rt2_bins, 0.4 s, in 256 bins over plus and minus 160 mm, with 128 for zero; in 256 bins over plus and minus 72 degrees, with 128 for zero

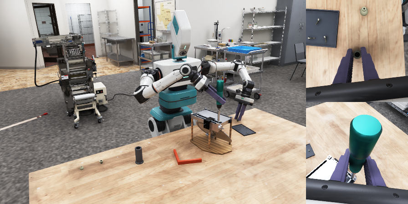R 621 -82 322, 55 54 -64, 70 -71 0, 30. L 364 315 25, 3 -37 -93, -100 -9 0, 19. Base. Camera 1533 -942 768, -85 41 -34, 45 89 -5

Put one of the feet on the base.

0 128 128 124 128 128 128 255 128 128 128 128 128 128 255 128 128 128
